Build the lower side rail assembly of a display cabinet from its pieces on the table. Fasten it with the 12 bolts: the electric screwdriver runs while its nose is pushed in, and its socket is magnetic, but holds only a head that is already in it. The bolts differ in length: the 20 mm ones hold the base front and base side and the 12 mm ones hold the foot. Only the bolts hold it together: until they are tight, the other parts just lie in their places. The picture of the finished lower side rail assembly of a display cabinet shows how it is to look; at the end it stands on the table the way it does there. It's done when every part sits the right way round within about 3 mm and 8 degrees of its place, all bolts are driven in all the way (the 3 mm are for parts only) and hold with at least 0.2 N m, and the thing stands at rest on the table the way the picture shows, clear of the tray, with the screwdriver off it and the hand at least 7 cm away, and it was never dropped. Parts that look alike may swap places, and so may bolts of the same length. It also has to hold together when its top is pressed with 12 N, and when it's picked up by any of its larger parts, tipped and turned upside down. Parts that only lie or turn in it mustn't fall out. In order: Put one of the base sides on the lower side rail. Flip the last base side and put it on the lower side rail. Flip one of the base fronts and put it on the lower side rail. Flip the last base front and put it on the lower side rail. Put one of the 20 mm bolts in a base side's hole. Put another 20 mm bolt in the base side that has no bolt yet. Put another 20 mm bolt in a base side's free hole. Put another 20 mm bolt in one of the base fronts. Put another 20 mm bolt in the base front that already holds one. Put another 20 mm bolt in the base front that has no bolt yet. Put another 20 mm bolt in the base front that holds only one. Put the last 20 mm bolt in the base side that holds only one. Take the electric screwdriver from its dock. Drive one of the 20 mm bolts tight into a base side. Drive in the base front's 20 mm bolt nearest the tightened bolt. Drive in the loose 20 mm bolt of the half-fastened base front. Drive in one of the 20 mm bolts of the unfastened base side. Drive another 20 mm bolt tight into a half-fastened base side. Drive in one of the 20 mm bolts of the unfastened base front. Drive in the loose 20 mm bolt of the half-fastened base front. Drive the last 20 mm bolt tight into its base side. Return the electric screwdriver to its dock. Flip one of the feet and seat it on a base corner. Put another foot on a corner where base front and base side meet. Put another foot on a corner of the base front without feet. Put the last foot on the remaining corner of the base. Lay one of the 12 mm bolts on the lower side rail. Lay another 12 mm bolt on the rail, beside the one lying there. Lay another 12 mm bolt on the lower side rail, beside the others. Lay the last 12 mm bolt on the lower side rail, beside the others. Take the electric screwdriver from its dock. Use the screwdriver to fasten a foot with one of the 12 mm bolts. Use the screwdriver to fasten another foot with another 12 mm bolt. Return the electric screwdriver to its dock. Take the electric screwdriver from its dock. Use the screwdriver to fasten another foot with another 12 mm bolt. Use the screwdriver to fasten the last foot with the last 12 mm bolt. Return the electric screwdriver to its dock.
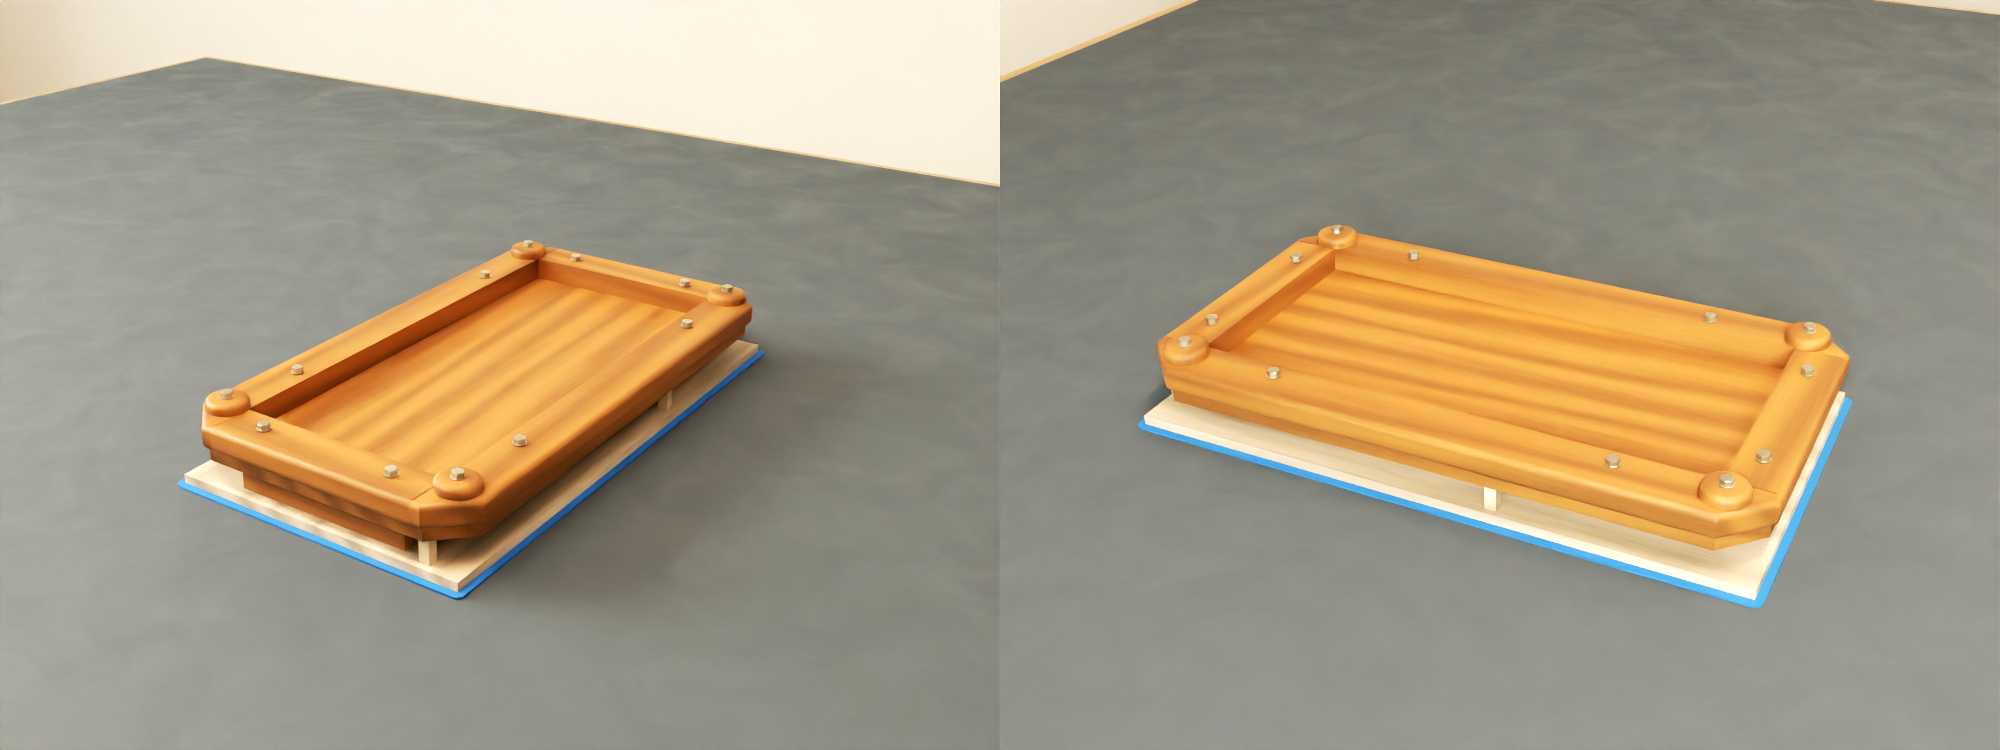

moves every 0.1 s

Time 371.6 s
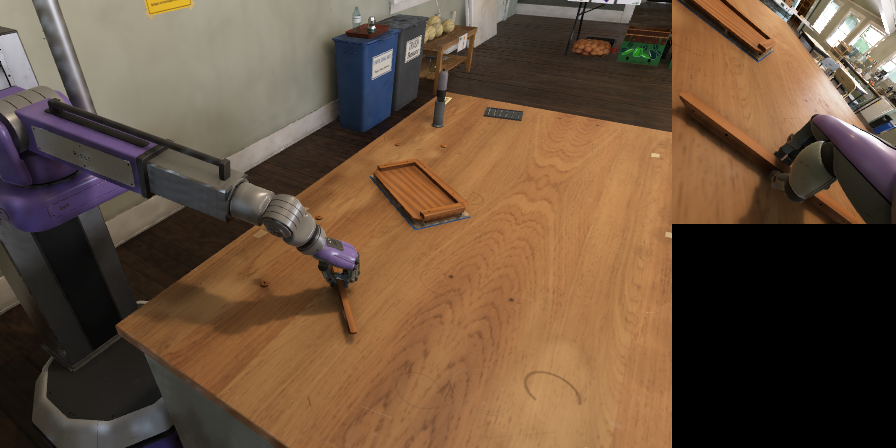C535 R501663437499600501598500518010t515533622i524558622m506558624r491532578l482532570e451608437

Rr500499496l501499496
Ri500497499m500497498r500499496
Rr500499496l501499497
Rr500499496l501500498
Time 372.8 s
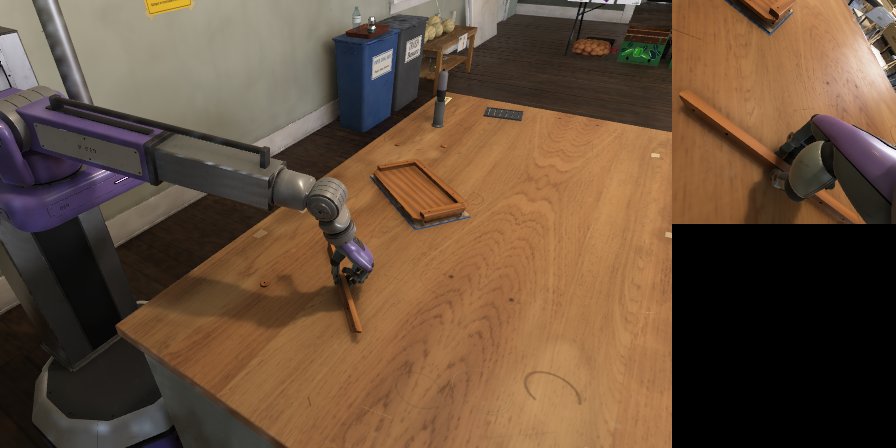C535 R503663437465594494592535517009t515534622i524558622m507558623r492530571l483531563e472603440

R505500501497500517500
R505500501496500517500t500506499
R505500501496500517500
R504500501497500516500
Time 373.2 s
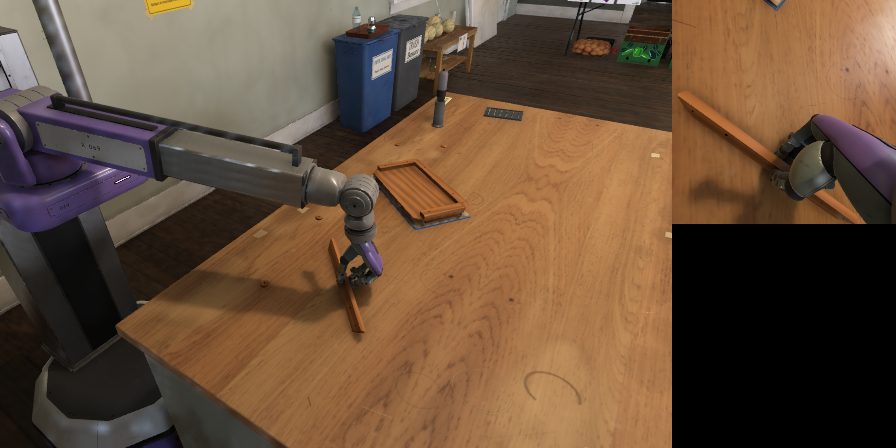C535 R505664438441580489579560514009t515534623i524558622m507558623r492530571l483531563e487604442

R503500500498500513500t500504499i499498500m500498500r500500499
R502500500499500507500t500501500i500499500m500499500r500500499
R501499500t500500499i500500499m500500499r499500500
R500498500i500501500m500500499r499500500
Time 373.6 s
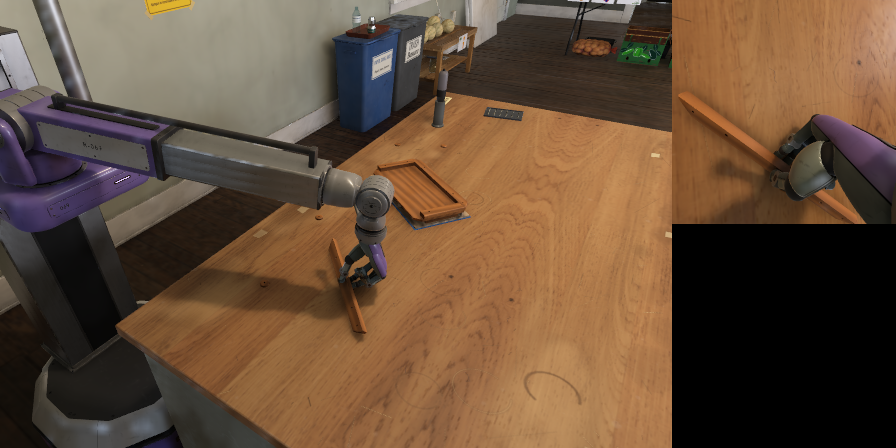C535 R505664438434574488573567513011t515533623i524559622m507559623r492530571l483531563e494605443

R500497500t500503500i500498500m500498500r500500499
Rt500502500m500498500r500500499
R500498500501500497500t500499500i501504500m500501500
R498499500502500491500t500495499i501509500m500506499
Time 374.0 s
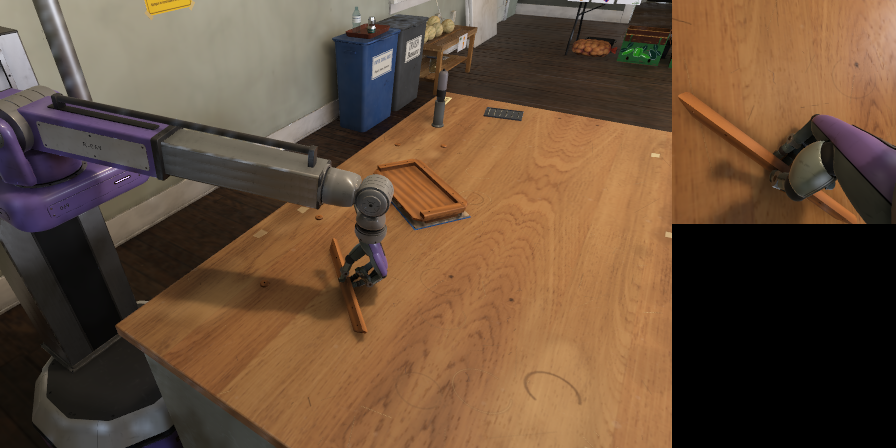C535 R506664438436576489575565514013t515532623i525560622m507560623r492530571l483531563e494605443

R496498500503500484500t500490499i500515501m499513499r500500502l500500502
R495498499503500480500t500489499i500514500m499513499r500501503l500500504
R496500499504500479500i500518499m500511500r500501503l500501506
R496502499504500478500i499520499m500508501r500501503
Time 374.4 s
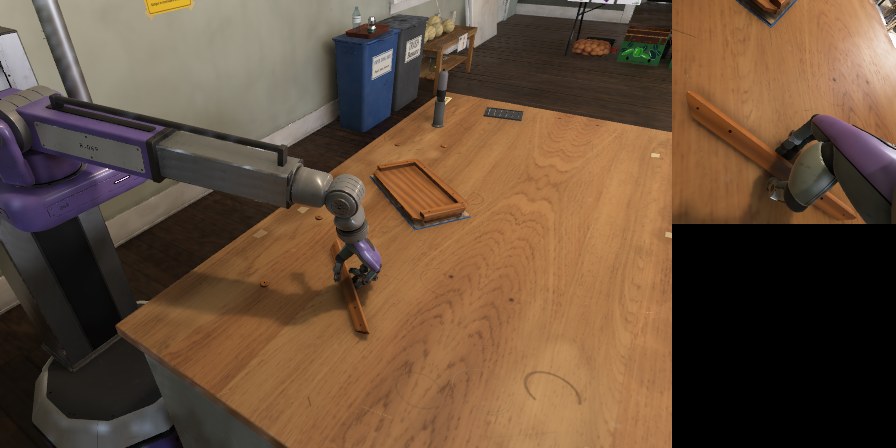C535 R506663438459591493589542517034t515522622i524569623m506572622r492531575l482531568e480603441

R496502499504500478500i499519497m500507501r500501503
R495502498504500479500i500516498l500501502
R495503499504500479500i500511498l500501502
R495503499504500480500i501500501
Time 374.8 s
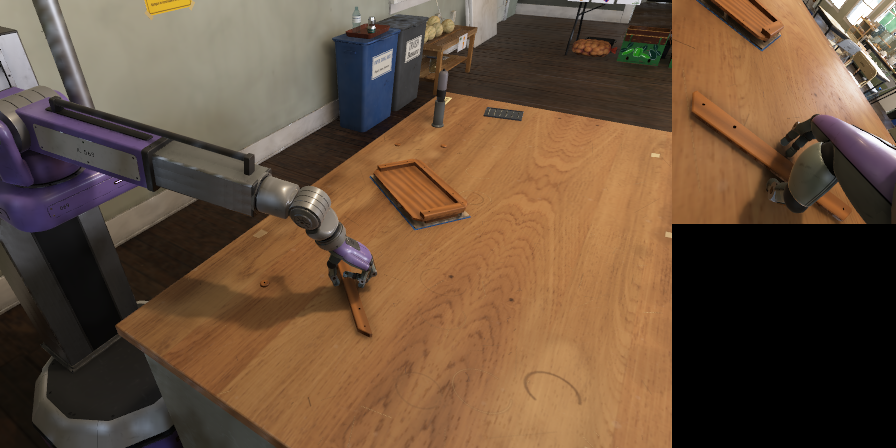C535 R505665438488599498598512518047t515521622i523588620m506577623r492532578l482532570e464607439

R496501499503500484500i501491502m501500500
R497500499502500491500i500489502m500497500
Ri500491501
Ri500494500m500497500
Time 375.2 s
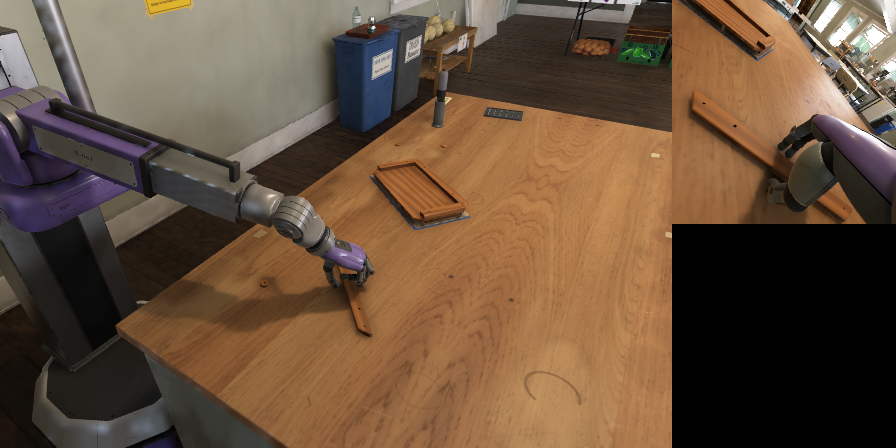C535 R505665438499600500598501519040t515521622i524576623m506575623r492532578l482532570e456610438

Ri500497500
R499499500
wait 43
R501500500
R502501500499499499500
R502500500
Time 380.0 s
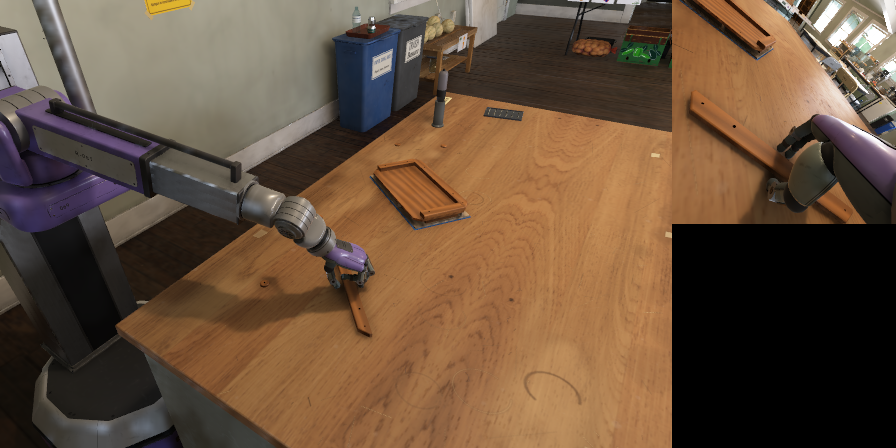C535 R506665438499600500598501519038t515521622i524574623m506574623r492532578l482532570e456610438

R500499500
Rt500501500m500499500
Rt501507499i500498500m500497499r500499498l501500499
Rt501513498i499495500m500494499r500499496l501499496
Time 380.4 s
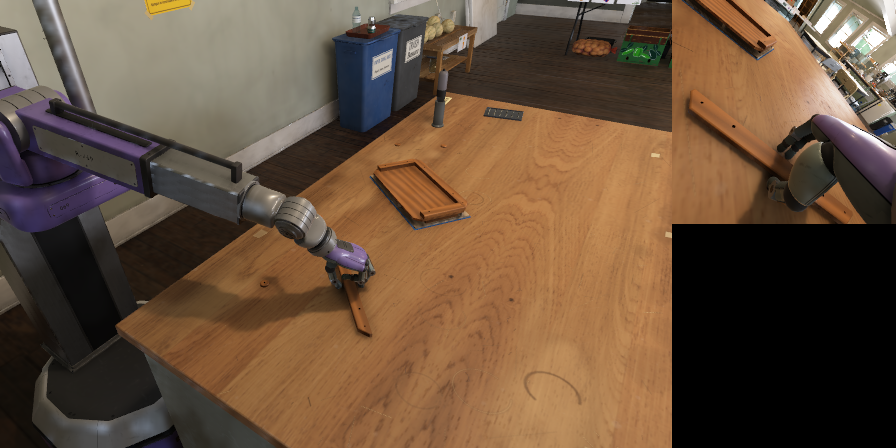C535 R506666438499600499598501519033t515524621i524573623m506572622r492531577l482532570e457610438

Rt500498500i500500501m500501500r499500500l500500501
R499500500i500502500
Rm500504501r500500502l500501502
R499500500t500497501l500501501
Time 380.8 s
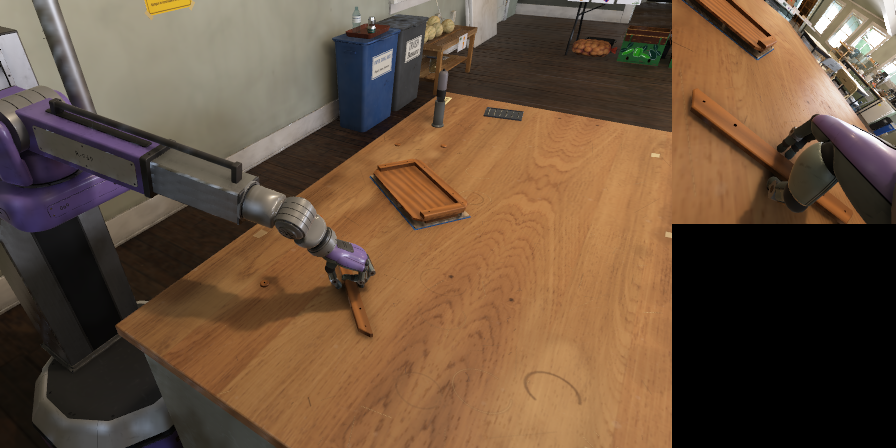C535 R506666438499600499598501519036t515522621i523574623m506573622r491531578l482532570e457611438

Rt500502501i500496500m500499501
Rt500504500i500496500m500496500
Rt500505500
Ri500496500m500495500
Rm500496500
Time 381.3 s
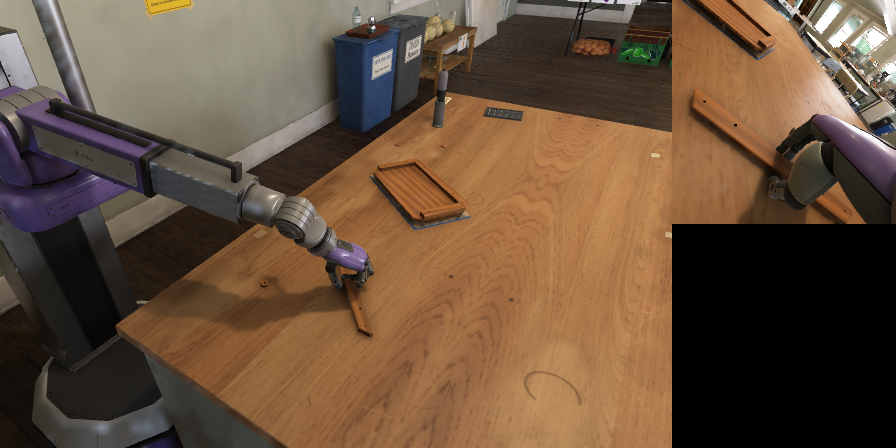C535 R506665438499600499598501519029t515524622i523569623m506568623r492531578l482533570e457610438

Rt500505500i500496500m500496500
Ri500496500m500501500
Rt500505500i500496500
Rt500505500i500496500
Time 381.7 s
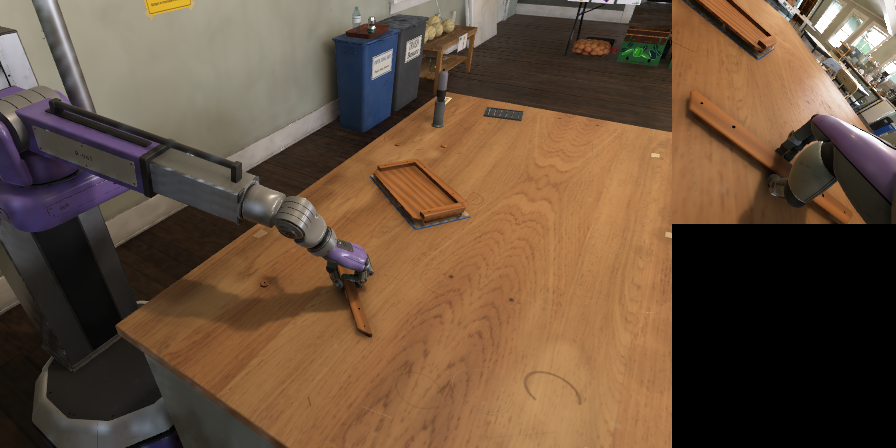C535 R506665438499600499598501519026t515526622i524565623m506569623r492531578l482533570e457610438

Rt500506500i500501500
Rt500503499i500498500m500498500
Rt501508497i500495499m500496499r500499497l501499498
Rt501509497i499494499m500495499r500499496l502499496
Rt501510498i499494499r500499496
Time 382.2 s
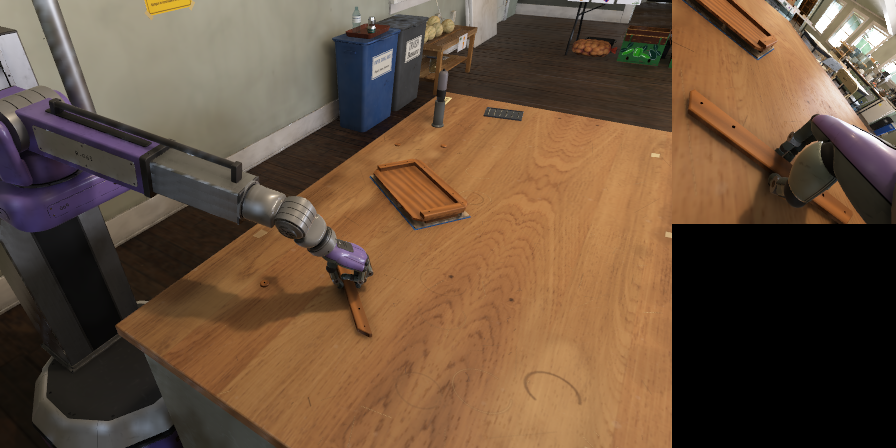C535 R506665438499600499598501519023t515528622i524565623m506566622r492531577l482532569e457610438

Rr500499496l502499496
Rr500499496l501499496
R500500500r500499496l501499496
R500491501r500499496l501499496
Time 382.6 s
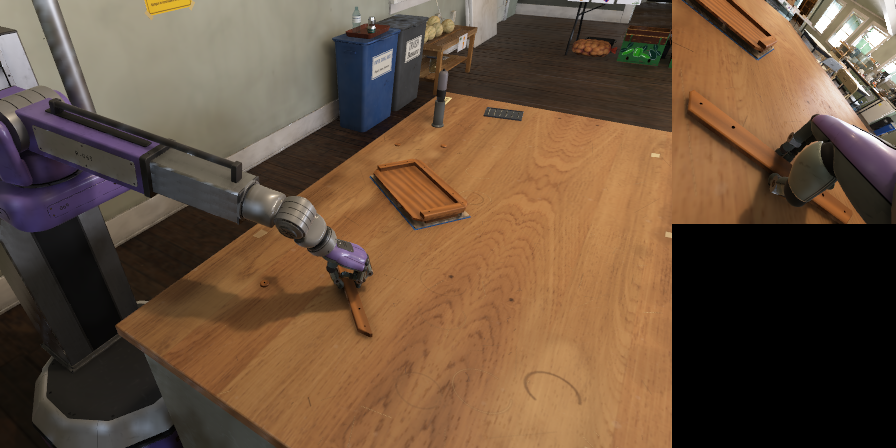C535 R506665438499600499598501519022t515528622i524564623m506565622r492529572l483531563e457610438

R501480504r500499496l501500497
R504472514500499500500r500499496l501500497
R508471527t502509497r500499496
R512471536500498500500r500500496l500501498
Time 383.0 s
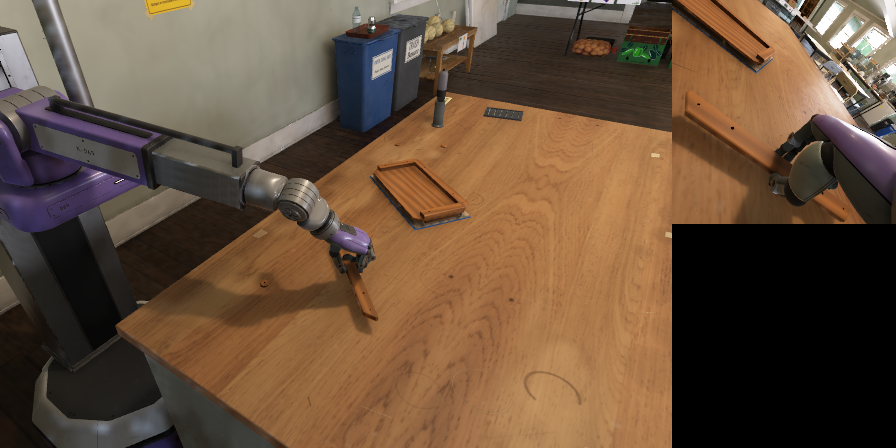C535 R508656444499600499598501520022t514528622i524564623m506566623r492528568l484530559e458602443

R514473540
R516476543501498500500
R516481544501498500500r500501498
R517486546
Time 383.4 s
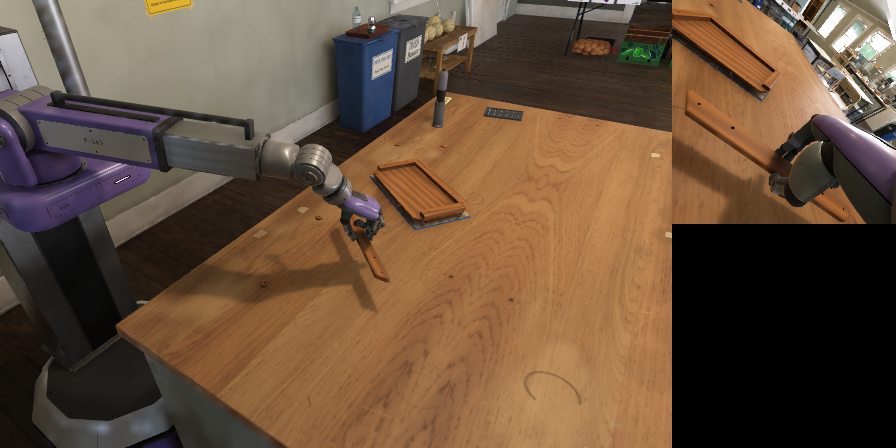C535 R515647461499600499597502523022t515528622i524564623m506566623r492529566l483531557e465595457

R517492546500498499500m500497499r500501498
R517496547500497499500
R517498548
R517498548501498500500
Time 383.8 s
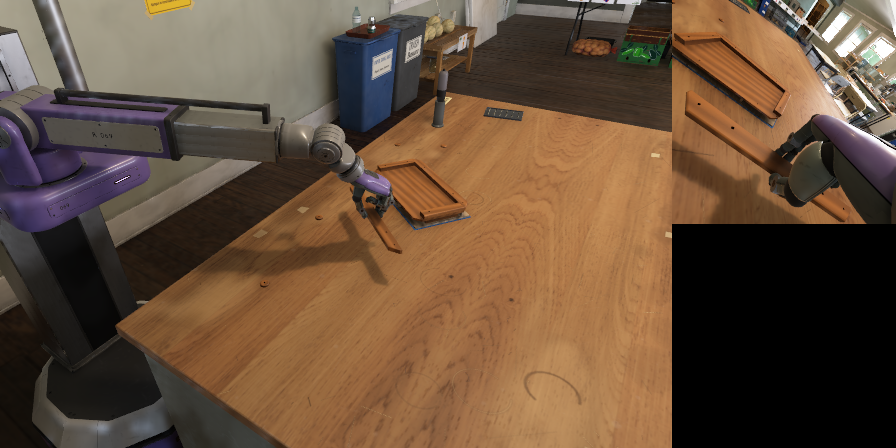C535 R522645481499600499597501526022t515528622i524564623m507565622r492529565l483531557e472593473

R517498547501498500500
R517499547500498500500
R517501548500498500500
R517503548500497499500
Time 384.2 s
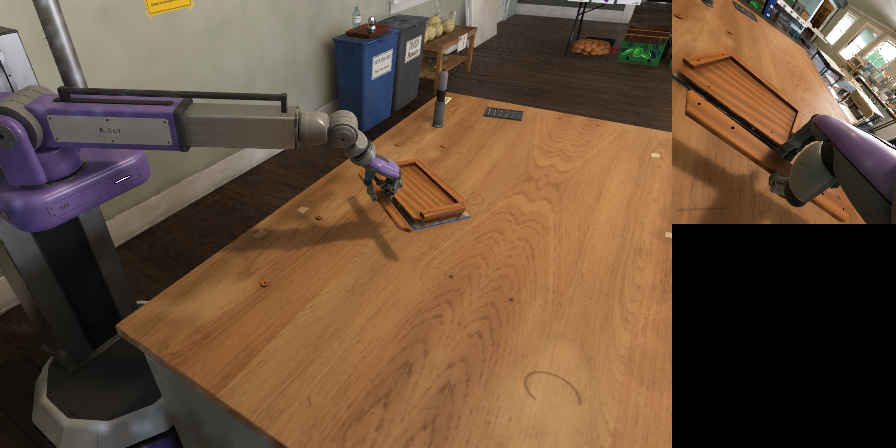C535 R529645498498600499596502528022t515528622i524564623m507565622r492529565l483531557e480593489

R516504547
R516506546501498499500
R516508546501498500500
R513509539
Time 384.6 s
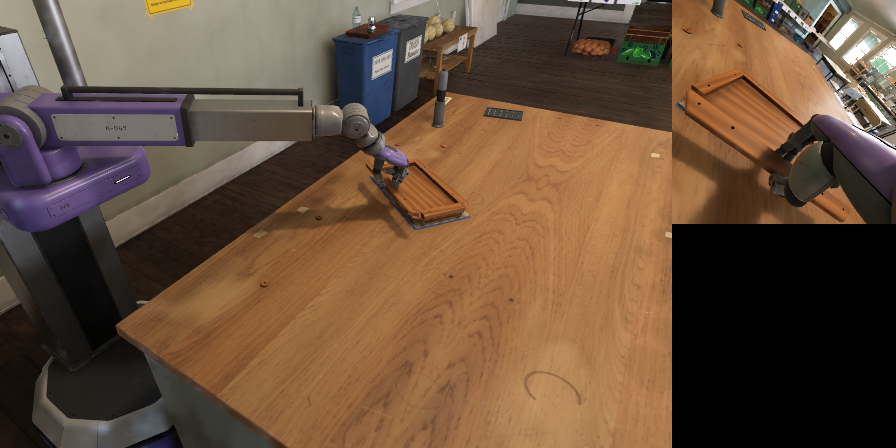C535 R536648517499600499595501531022t515528622i524564623m507565622r492529565l483531557e487596505

R510508529500499500500
R506509517500499499500
R502510507
R499507502
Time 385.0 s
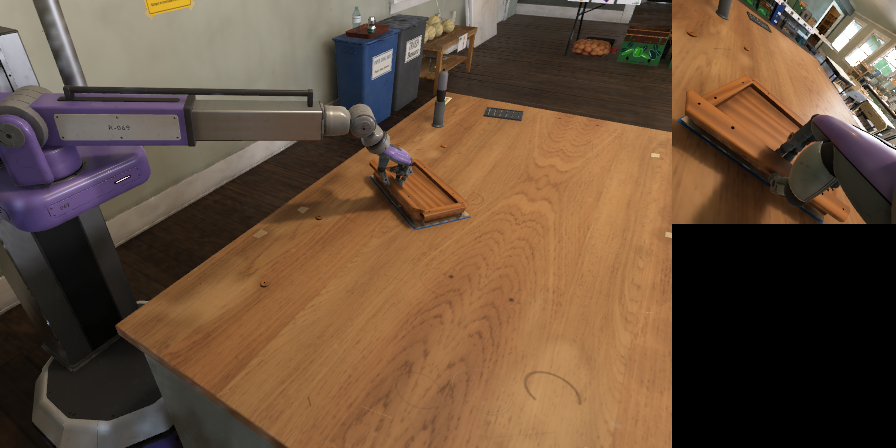C535 R540652528499600499595502532022t515528622i524564623m507565622r492529565l483531557e490600512

hold
hold
R499499499m499497499
hold
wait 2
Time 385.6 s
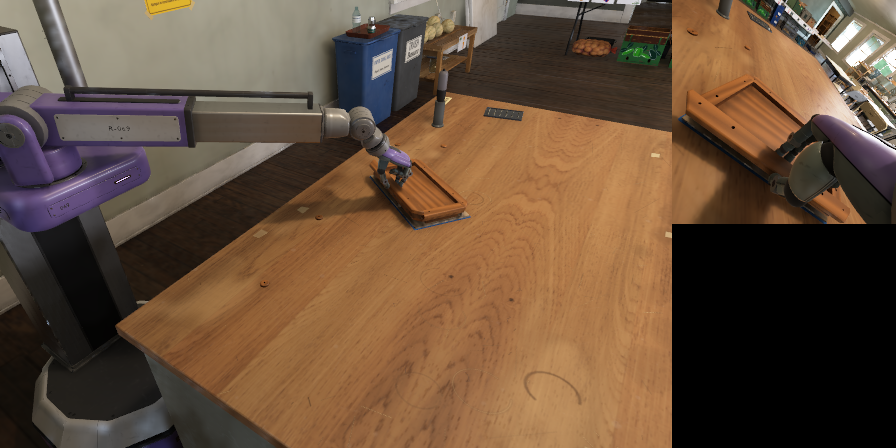C535 R540654528499600499595501533022t515528622i524564623m506565622r492529565l483531557e490601512

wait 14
Rt502508498
hold
hold
hold
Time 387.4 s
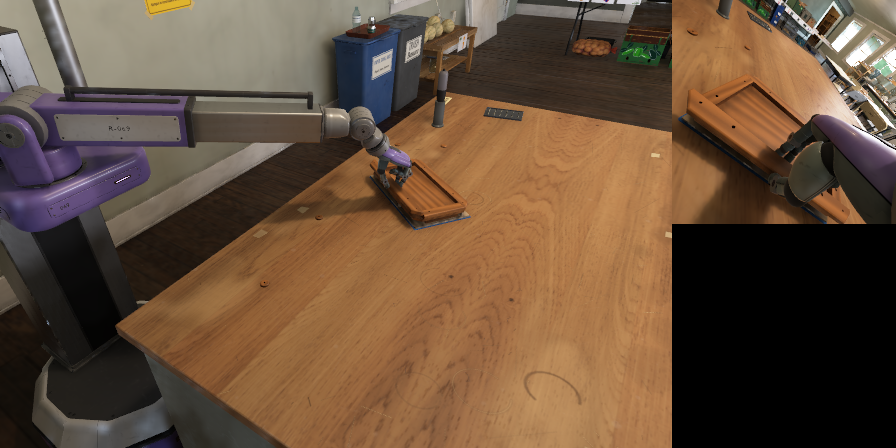C535 R540654528499600499595501533022t515528622i524564623m506565622r492529565l483531557e490601512

hold
hold
hold
hold
hold
Rt501508498
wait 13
Rt500508498
hold
hold
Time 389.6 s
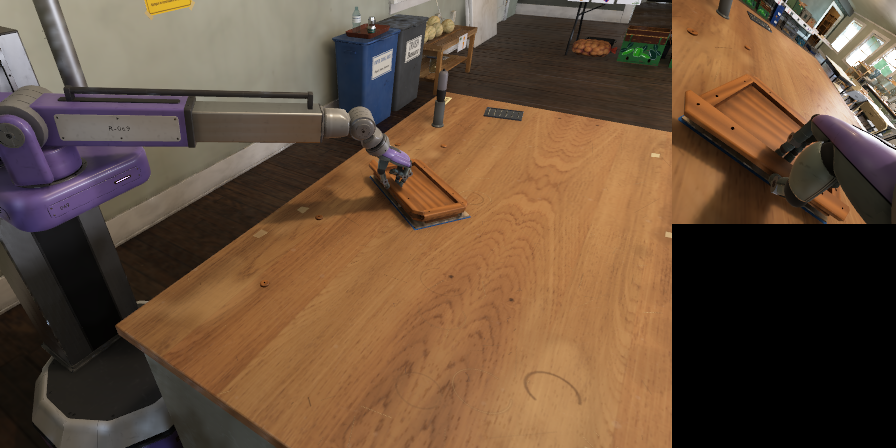C535 R540654528499600499595501533022t514528622i524564623m506565622r492529565l483531557e490601512

Rt502508498
hold
hold
hold
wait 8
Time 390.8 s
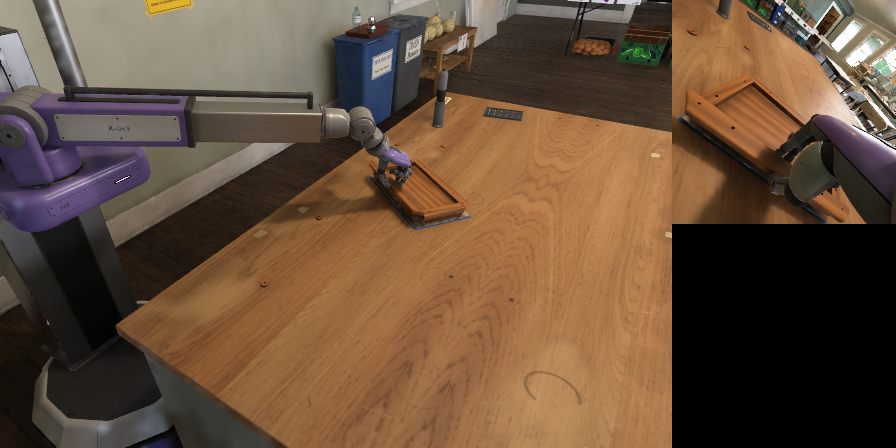C535 R540654528499600499595501533022t515528622i524564623m506565622r492529565l483531557e490601512

R499502500501501495500
R498506500502503489500
R497507500502503487500
R498505500503502489500
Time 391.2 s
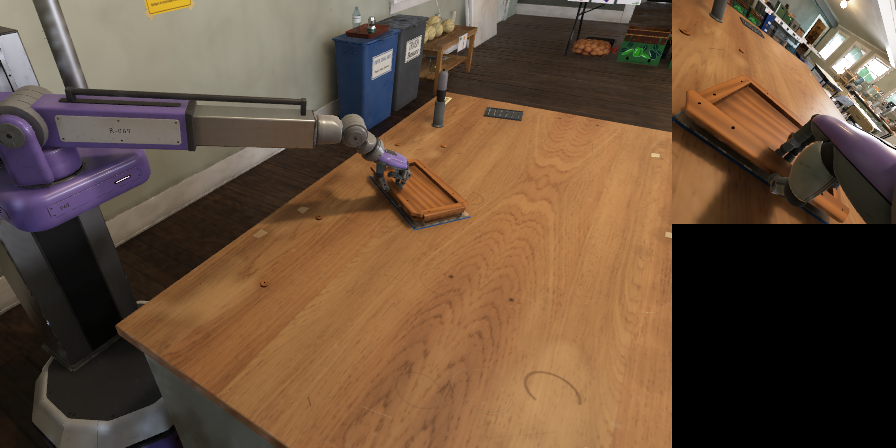C535 R540656528510599501595490530022t515528622i524564623m506565622r492529565l483531557e485606512

R499504500502500493500
R500503499501500497500
R501502500
hold
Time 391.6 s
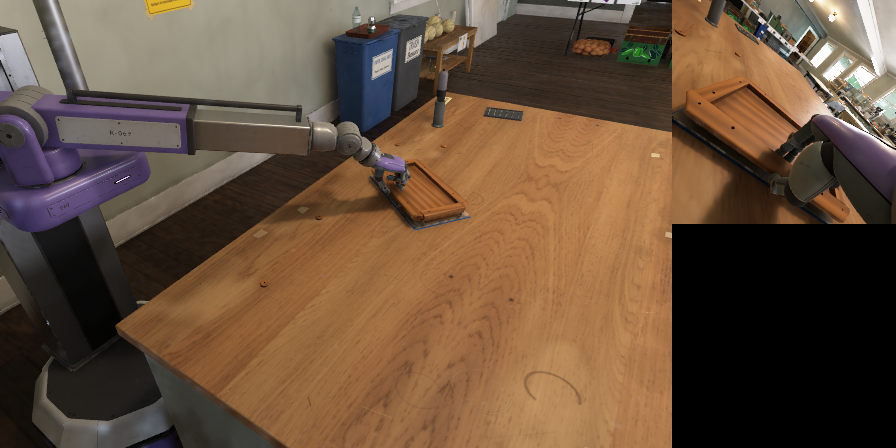C535 R540658529516599503594483529022t515528622i524564623m506565622r492529565l483531557e482609511

R500500500
R500500500
R501499500499500501500
R501499501499500504500m501497499
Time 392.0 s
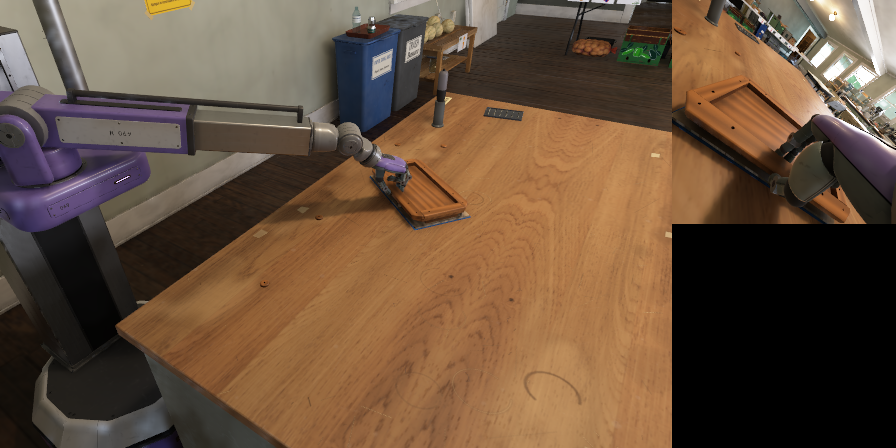C535 R541659529516599503594484529022t515528622i524564623m506565622r492529565l483531557e483609512

R502499501498500506500
R502499500497500508500t501508498
R502499500497500508500i499495499
R501499500497500507500t501509498i500496499m499498499
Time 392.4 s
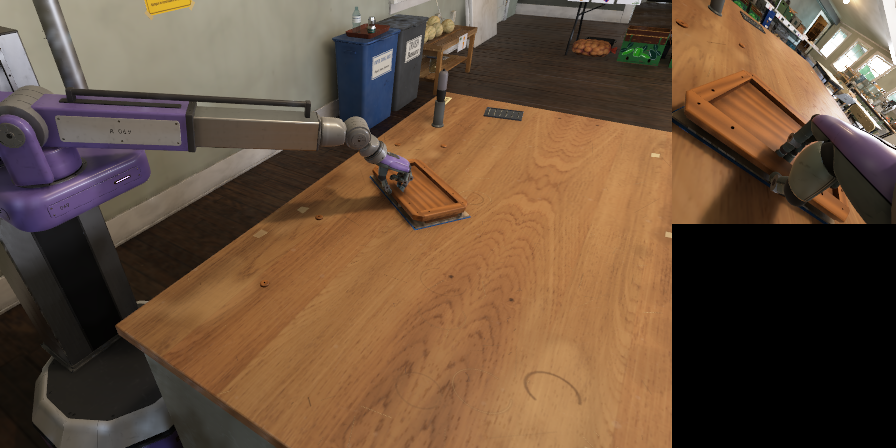C535 R542659529506600499595495529019t515529622i523562623m507564622r492530564l483531557e489606513

R500500500498500505500
R499500500499500504500
Ri499496499
hold
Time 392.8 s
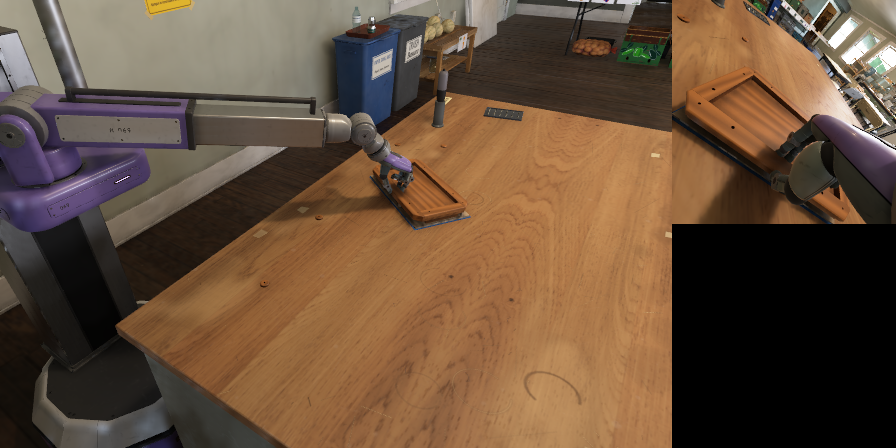C535 R542659529500600497596501529017t515531622i524562623m506564622r492530564l483531558e491605514

hold
hold
Ri500496499
hold
hold
Rm500499500
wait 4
Rt500505499i499497500
Rt500502500i500499500
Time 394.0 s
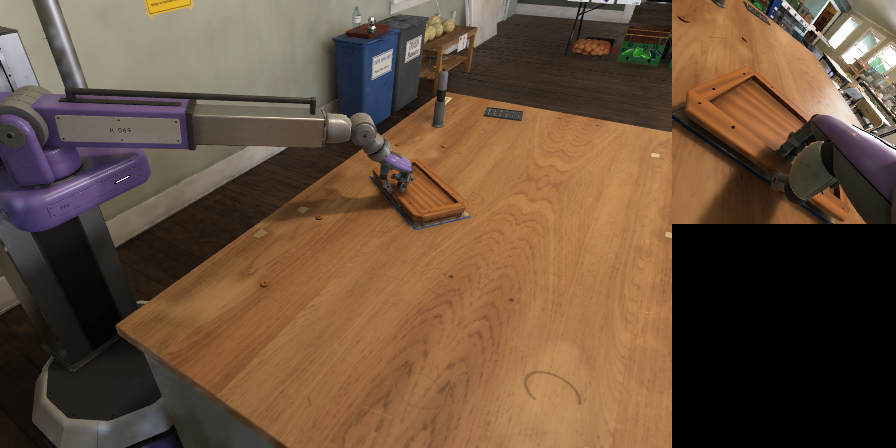C535 R541659529500600497596501529016t515532622i524562623m506563622r492530564l484531558e491605514

Rt500499500i500500499m500501500
Ri500501500
Rt500499500m500502500
Rt500499500i500502500
hold
Rm500499500
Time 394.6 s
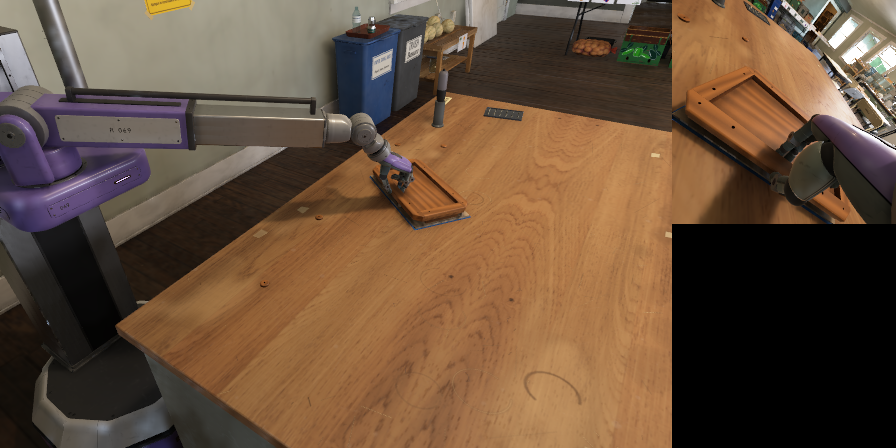C535 R542659529500600497596501530020t515530622i524564623m506565622r492530564l484531558e491605514

Rt500499500m500499500r500500502l500500502
Rt500495500i500505500m500504501r500500507l499500506
Rt500493500i500508500m500507501r499500508l499500508
Rm500507501r499501508l499501507
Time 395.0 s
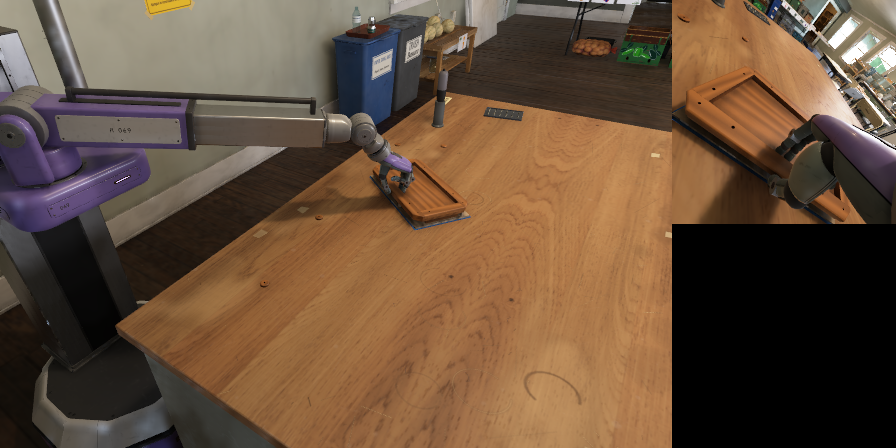C535 R542659529500600497596501530028t515526622i524569623m506568623r492529570l483531563e491605514

Rr499502507l499501506
Rm500503500r500501505l500501505
hold
R500498499t500496500i500504500m500506500r500500502
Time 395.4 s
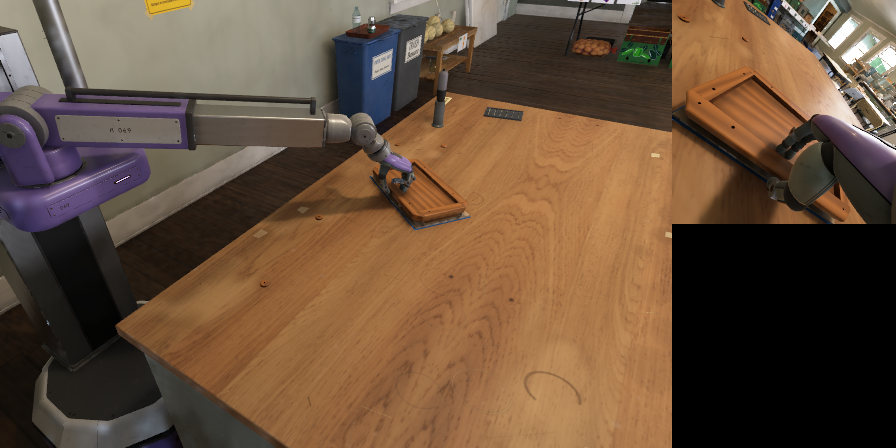C535 R542659529500600497596501530035t515523622i524572623m506573623r492531577l482532570e491605514

Rm500504500l500500501
R499498500m500502500
R499498500
R499496500
